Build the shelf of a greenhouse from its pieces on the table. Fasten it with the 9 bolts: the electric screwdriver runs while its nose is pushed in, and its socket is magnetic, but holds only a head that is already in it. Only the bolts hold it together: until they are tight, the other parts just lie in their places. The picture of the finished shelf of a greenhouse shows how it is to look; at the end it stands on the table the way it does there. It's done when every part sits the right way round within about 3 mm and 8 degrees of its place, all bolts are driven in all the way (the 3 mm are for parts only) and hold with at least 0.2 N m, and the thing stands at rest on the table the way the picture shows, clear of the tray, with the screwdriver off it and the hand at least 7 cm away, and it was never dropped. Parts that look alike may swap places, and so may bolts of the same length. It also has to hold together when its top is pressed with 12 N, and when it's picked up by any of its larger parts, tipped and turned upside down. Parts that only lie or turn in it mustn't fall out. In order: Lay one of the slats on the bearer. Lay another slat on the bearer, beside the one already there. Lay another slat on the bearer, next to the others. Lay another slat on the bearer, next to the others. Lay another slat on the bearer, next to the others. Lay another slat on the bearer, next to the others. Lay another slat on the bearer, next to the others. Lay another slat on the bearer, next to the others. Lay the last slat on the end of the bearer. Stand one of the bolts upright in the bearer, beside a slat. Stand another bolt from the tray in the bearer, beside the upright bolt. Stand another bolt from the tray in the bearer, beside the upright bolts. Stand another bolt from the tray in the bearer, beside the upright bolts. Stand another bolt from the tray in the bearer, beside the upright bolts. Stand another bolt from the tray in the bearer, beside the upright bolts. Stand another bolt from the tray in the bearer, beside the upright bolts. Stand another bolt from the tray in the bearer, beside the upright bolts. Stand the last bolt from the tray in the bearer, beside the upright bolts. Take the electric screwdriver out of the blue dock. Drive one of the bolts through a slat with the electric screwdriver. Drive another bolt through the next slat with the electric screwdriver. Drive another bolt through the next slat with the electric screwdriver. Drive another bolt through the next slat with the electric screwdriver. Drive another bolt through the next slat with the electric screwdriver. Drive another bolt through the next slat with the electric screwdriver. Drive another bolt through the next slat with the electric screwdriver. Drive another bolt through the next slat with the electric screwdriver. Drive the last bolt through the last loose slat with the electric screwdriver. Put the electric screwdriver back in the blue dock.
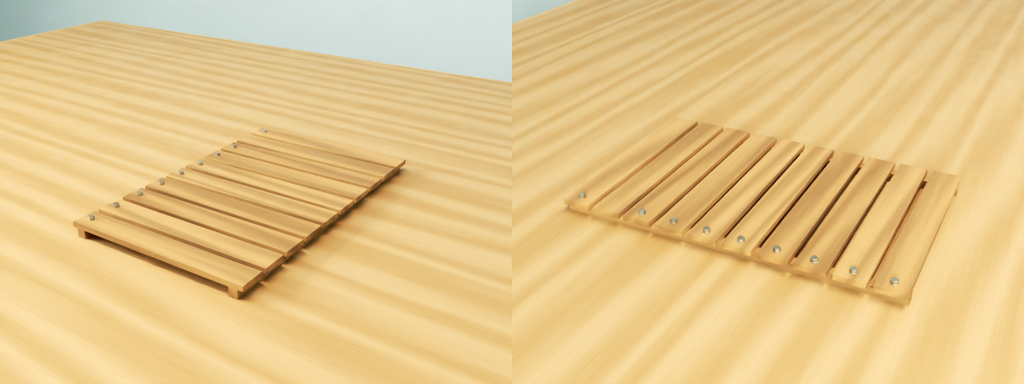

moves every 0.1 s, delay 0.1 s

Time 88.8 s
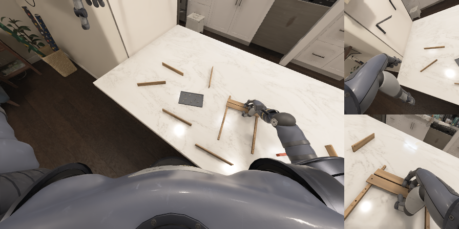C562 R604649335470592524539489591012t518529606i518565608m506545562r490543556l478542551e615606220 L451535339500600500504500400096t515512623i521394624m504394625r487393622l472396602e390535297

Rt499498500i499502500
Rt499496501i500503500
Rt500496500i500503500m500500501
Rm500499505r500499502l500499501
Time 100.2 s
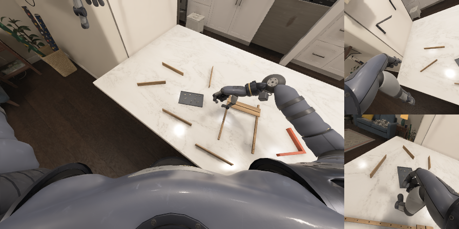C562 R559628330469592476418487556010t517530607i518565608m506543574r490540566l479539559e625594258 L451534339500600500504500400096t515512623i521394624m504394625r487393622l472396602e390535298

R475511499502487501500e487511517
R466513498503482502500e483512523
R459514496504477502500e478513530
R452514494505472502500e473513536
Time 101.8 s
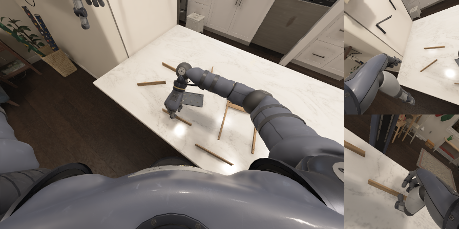C562 R507639323512599492447499415010t517530607i518565608m506543574r490540566l479539559e578590310 L451535339500600500504500400096t515512623i521394624m504394625r487393622l472396602e390535297

hold
R500500500500500500500
hold
hold
hold
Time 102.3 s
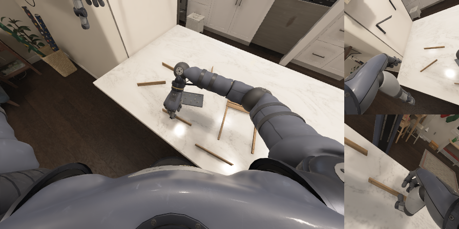C562 R506639323512599493449500414010t517530607i518565608m506543574r490540566l479539559e577589311 L451535339500600500504500400096t515512623i521394624m504394625r487393622l472396602e390535297

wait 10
R500501499
R499507499
R499513499
R499518499
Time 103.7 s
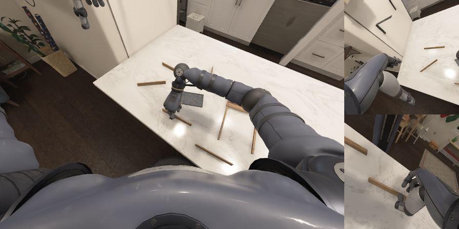C562 R506641323512599493449500414010t517530607i518565608m506543574r490540566l479539559e577590310 L451535339500600500504500400096t515512623i521394624m504394625r487393622l472396602e390535298

R500519500
R500516500
R500511499t500501500i500499500
R499506498500500500500t500503499i500497499m500500499r500500498l500500499
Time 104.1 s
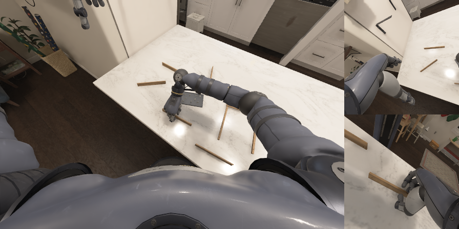C562 R506648322512599493449500414009t517530607i518565608m506543574r490540566l479539559e576593309 L451535339500600500504500400096t515512623i521394624m504394625r487393622l472396602e390535297

R498502497t500504498i500496498m500500497r500500497l500500497
R497500496t501505498i501496498m500500497r500500497
R497500495m500500497r500500497l501500497
R497500496t500502500i500498500m500500497r500500497l501501498
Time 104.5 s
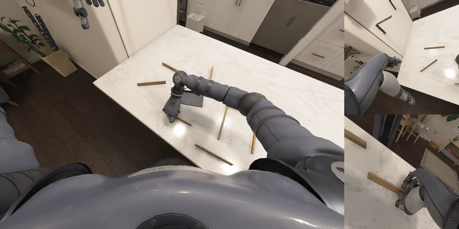C562 R505649321512599493449500414003t518534605i518561606m507543571r490540563l479539557e576593308 L451535339500600500504500400096t515512623i521394624m504394625r487393622l472396602e390535297

R498500497499500499500l500500498
R498500497498500498500t500498501i500501501m500500501r500500501l500500501
R499502497498500496500t499493502i499506501m500499503r500501503l500500503
R499503498497500494500t500492501i499507501m500499504l500500504
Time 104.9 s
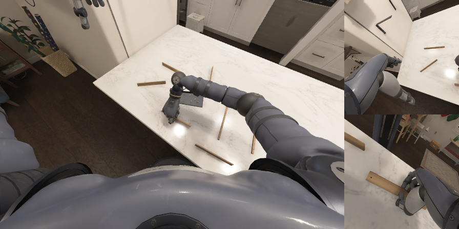C562 R504649320514599491449500414003t518534605i518560607m507543569r490540562l479539556e574594308 L451535339500600500504500400096t515512623i521394624m504394625r487393622l472396602e390535297

R498504499495500492500t499493502m500501504r500501503l500500503
R498504499494500491500t499493500i499506500r500500502
R498505500495500491500t499494500i499505500
R499505500496500492500i499505500
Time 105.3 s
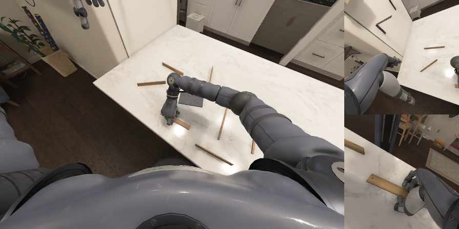C562 R504651319526595484449500414017t517525607i517569607m507544574r490541566l479539559e568594310 L451535339500600500504500400096t515512623i521394624m504394625r487393622l472396602e390535297

R500505500497500494500
R500503500498500496500t500499500
hold
Rt500498501
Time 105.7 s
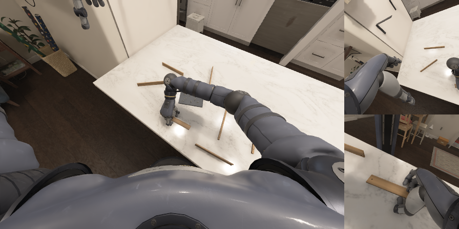C562 R504652319533592481449500414021t517522606i517572607m507544574r490541566l479539559e563593311 L451535339500600500504500400096t515512623i521394624m504394625r487393622l472396602e390535298

Ri500501501
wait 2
Rt500503501i500496501
Rt500504501
Rt501509501i501491501
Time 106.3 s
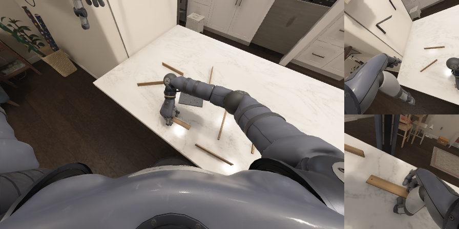C562 R504652319533592481449501414019t517523606i517569608m507544574r490541566l479539559e562593311 L451535339500600500504500400096t515512623i521394624m504394625r487393622l472396602e390535298

Rt499502500i500499500
Rt499503499i500497499m500500498r500500498l500500499
Rt499502499m500500497r500500497l500500497
R501502499m500500497
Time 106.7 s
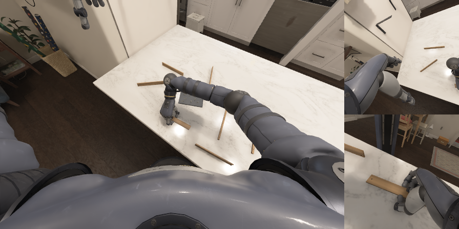C562 R504652319533592481449501414013t518527606i517565607m507544573r490541565l479539559e562593311 L451535339500600500504500400096t515512623i521394624m504394625r487393622l472396602e390535298

Rt500503499i501497499m500500497r500500497l500500498
Rt500503499i501496499m500500497r500500497l500500498
Rt500504499m500500497l500501498
Ri501495499m500500497r500500497l501501498
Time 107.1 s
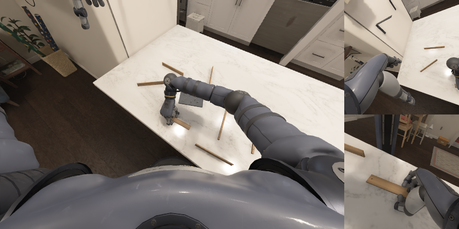C562 R504652319533592481449500414012t518528606i518565607m507544569r490540561l479540555e563593311 L451535339500600500504500400096t515512623i521394624m504394625r487393622l472396602e390535297

Rt500505499m500500497l501501498
Rm500500497r500501497l500501498
Rm500500497l500500498
R501501499l500501498
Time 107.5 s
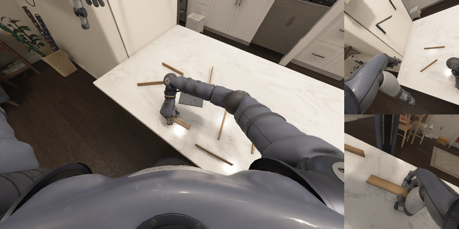C562 R504652319533592481449500414012t518528606i518565608m507544565r490541558l479541552e562593311 L451535339500600500504500400096t515512623i521394624m504394625r487393622l472396602e390535297

R501498499m500501498r499501499
R501492499l500501499
R500483500i500495498r500501499
R500474501t500506498i500493498r500501499e507486507
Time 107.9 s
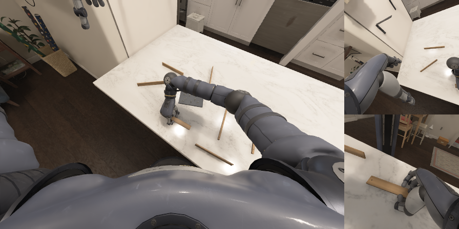C562 R504648319533592481449500414012t518528607i518565608m507545563r490542556l478542551e563592311 L451535339500600500504500400096t515512623i521394624m504394625r487393622l472396602e390535297

R500468501e509478511
R500472500
R500482500i501494497
R500492500
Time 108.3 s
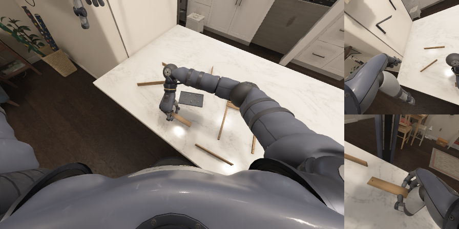C562 R504638319533592481449500414012t518528607i517565608m507545563r490543556l478542551e566586314 L451535339500600500504500400096t515512623i521394624m504394625r487393622l472396602e390535297

hold
hold
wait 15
R501499500500501500500
R503496500500503500500
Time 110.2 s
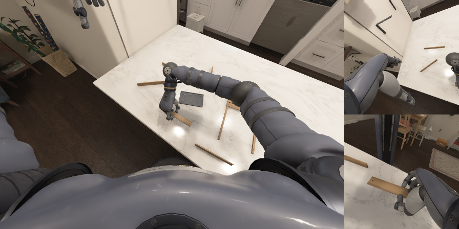C562 R504637319533592481449500414012t518528607i517565608m507545563r490543556l478542551e566586315 L451535339500600500504500400096t515512623i521394624m504394625r487393622l472396602e390535297

R508491501500507500500
R517484502500514500500e531493497
R526479503500522501500
R536476505500530501500
